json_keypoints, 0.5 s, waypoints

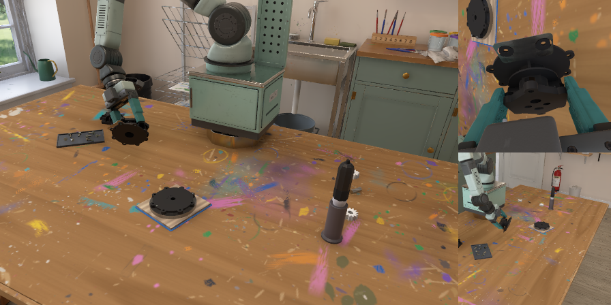R 278 -222 103, 31 58 -75, 10 -80 -58, 73. Camera 1057 463 545, -80 -37 -47, -43 90 3
{"arm": {"points": [240.1, -292.0, 193.1, 273.0, -184.3, 130.6, 282.7, -259.4, 76.0]}}

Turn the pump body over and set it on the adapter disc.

{"arm": {"points": [381.3, -159.8, 223.8, 376.1, -87.8, 119.3, 364.0, -167.6, 98.2]}}
